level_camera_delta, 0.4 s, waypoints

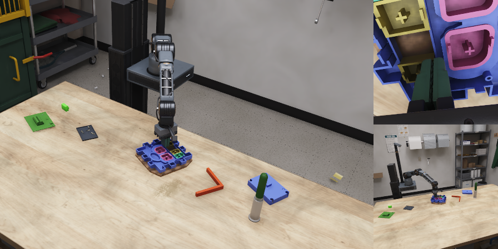R -12 1158 1585, 1 100 0, -83 1 -56, 1. Base. Camera 1964, 4 55 83, 100 -8 0

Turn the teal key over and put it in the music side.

R500503500500500500514 B500500500
